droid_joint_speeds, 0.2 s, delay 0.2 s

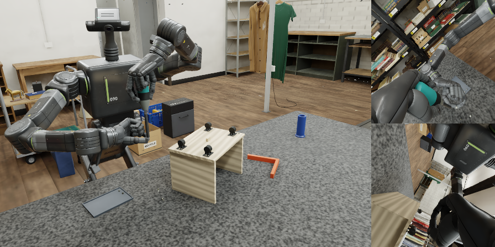R joints 70 43 -59 80 -33 75 19, 523 -87 214, 40 89 -22, -91 41 2, 0, tips 18 39 107, 19 51 108, 6 45 63, -10 43 56, -22 42 51. L joints 112 1 -73 50 117 -84 -41, 523 -103 361, 0 -3 -100, 11 99 -3, 28, tips 15 -21 124, 24 -62 126, 5 -66 125, -10 -43 56, -22 -42 51. Torso joints 225. Base. Camera 1336 -492 600, -77 53 -35, 57 82 -4

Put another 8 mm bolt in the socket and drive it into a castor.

[0.00, 0.00, 0.00, 0.00, 0.00, 0.00, 0.00, 1.00, -0.005, 0.002, -0.004, 0.000, 0.000, 0.000, 0.000, 0.000, 0.000, 0.000, 0.000, 0.000, 0.000, 0.000, 0.000, 0.06, -0.05, 0.03, -0.11, 0.01, -0.07, -0.02, 0.86, 0.000, 0.000, 0.000, 0.000, 0.000, 0.000, 0.000, 0.000, 0.000, 0.000, 0.000, 0.000, 0.000, 0.000, 0.000, 0.000, 0.000, 0.000, 0.00]
